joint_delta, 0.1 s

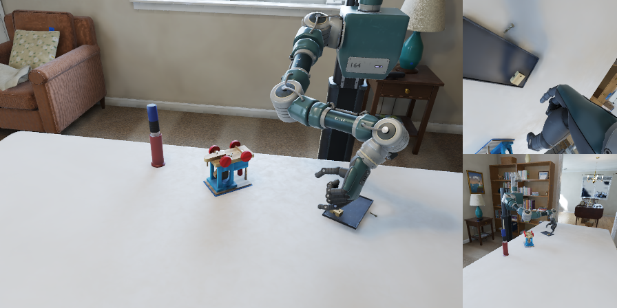R joints 63 15 -69 74 25 -113 -2, 590 -136 89, -25 -85 -46, 72 15 -67, 46, tips 15 6 122, 15 89 125, 6 44 74, -10 40 66, -21 39 60. Torso joints 645. Base. Camera 1399 -257 662, -85 -12 -51, -15 99 1

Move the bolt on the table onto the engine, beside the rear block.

R482532510594509541482484t501511484i501489483m500500500r500500500l500500500
